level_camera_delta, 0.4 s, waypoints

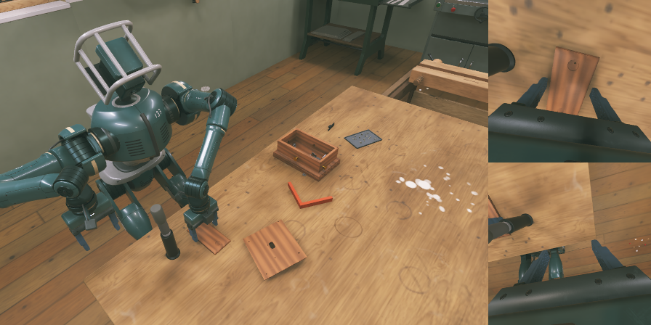R -433 703 536, 0 100 0, -69 0 -72, 81. L -177 881 683, 0 100 0, 68 0 73, 82. Base. Camera 905, -3 65 76, 100 5 0

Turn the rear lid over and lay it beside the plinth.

R500500500500500500500 L501482499500500500500 B500500500
